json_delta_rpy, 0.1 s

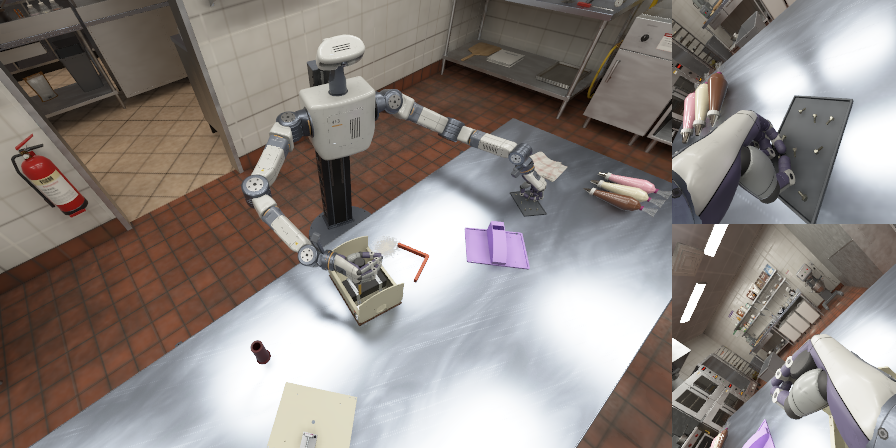R 750 -138 251, 6 100 3, 100 -6 7, 0, tips 17 32 122, 22 43 123, 5 41 122, -10 39 75, -21 37 73. L 550 694 -1, 1 0 -100, -83 -56 0, 0, tips 18 -37 106, 19 -57 108, 6 -43 74, -10 -40 66, -21 -39 59. Base. Camera 1259 -408 1075, -64 18 -75, 34 94 -7

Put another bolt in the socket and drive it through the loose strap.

{"left": {"index": {"index_x": 0.2, "index_y": 1.3, "index_z": 0.0}}}
